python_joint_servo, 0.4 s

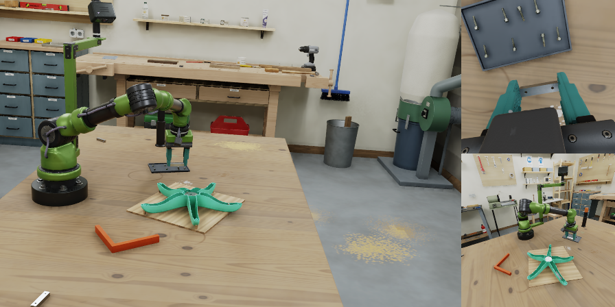R joints 20 63 78 106 -80 72 -49, 341 263 55, -6 21 -98, 96 27 0, 51. Camera 527 -1404 626, 1 95 -30, 100 2 7
arm.servo_j([0.353, 1.098, 1.360, 1.849, -1.391, 1.258, -0.853])
arm.gripper.move(0.051)

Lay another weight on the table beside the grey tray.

arm.servo_j([0.376, 1.172, 1.296, 1.764, -1.427, 1.264, -1.016])
arm.gripper.move(0.041)
